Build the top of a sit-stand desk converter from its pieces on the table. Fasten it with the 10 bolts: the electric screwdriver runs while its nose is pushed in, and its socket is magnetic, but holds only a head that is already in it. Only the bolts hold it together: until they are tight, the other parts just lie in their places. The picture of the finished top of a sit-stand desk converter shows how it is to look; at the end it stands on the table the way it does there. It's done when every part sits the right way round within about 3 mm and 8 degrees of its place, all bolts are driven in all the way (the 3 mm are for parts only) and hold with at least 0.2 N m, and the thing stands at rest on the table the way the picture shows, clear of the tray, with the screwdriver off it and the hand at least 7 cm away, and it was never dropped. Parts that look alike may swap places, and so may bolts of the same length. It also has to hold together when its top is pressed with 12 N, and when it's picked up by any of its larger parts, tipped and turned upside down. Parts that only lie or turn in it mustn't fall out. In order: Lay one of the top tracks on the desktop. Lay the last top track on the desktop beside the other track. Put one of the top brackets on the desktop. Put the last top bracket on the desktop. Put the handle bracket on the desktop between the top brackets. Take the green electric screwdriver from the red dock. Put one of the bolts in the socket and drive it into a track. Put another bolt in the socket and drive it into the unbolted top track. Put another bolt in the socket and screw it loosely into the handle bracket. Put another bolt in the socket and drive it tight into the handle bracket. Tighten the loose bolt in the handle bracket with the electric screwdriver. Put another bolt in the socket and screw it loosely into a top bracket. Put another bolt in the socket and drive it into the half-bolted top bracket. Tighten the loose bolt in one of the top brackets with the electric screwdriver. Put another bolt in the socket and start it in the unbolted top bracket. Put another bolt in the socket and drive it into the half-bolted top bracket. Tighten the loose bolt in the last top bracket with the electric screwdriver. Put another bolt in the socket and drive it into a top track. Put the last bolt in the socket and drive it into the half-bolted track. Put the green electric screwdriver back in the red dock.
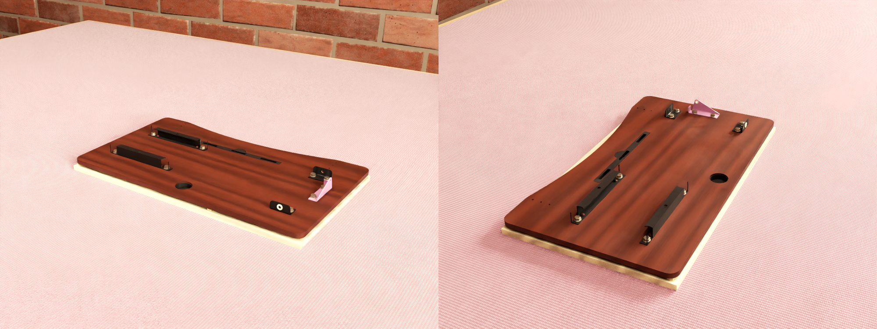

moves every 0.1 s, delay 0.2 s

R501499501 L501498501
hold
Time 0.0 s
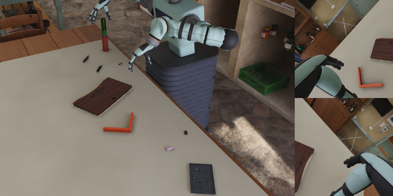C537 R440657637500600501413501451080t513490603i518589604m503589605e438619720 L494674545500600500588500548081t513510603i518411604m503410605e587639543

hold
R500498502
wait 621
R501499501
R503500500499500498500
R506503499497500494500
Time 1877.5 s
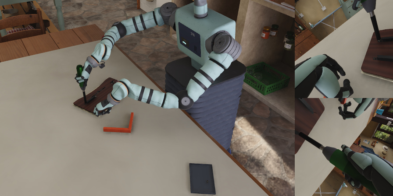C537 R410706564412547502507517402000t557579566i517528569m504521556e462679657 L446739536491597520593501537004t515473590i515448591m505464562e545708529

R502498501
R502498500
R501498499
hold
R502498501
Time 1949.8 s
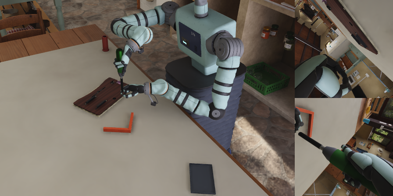C537 R461675548412546503506517402000t557579566i517528569m504521556e464664632 L471718548423507436564505423000t515467591i516456592m506464559e586730536

R501503501
R501502501 L501497501
R501501501
hold
R502499501 L501499500
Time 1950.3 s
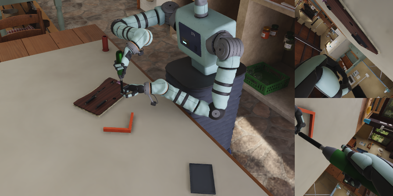C537 R460678548411546503506517402000t557579566i517528569m504521556e464665632 L471717548423507436564505423000t515467591i516456592m506464559e586730536

R502499501
R502499501
L501498501
R502498502
R502499502
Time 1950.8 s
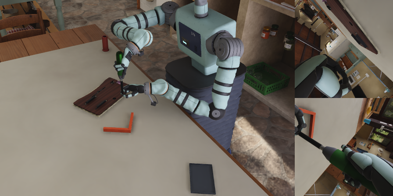C537 R461678548412546503506517402000t557579566i517528569m504521556e464666632 L471718548423507436564505423000t515467591i516456592m506464559e586730536

hold
R502498501500499500500 Lt500499500
R502498501500497500500
R501498500500495500500
R501498499500494500500
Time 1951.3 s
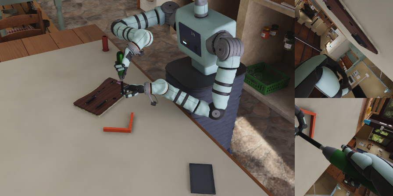C537 R461679548411546502507517402000t557579566i517528569m504521556e464666632 L471717548423507436564505423000t515467591i516456592m506464559e586730536

R501498499500494499500
R501498499500493499500
R501498499500492500500
R502498499500493500500
R502499499500493500500
